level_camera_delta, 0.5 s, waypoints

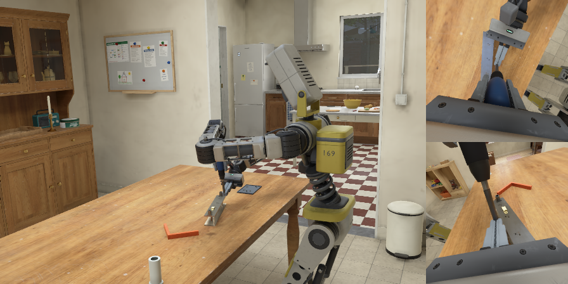R 36 617 1873, -39 42 -82, -91 0 42, 1. L 19 484 1834, 9 97 21, 94 -1 -34, 36. Base. Camera 1481, -1 19 98, 100 4 0

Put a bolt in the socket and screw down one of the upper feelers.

R500498499499500500499 L500497500500500500490 B500500500
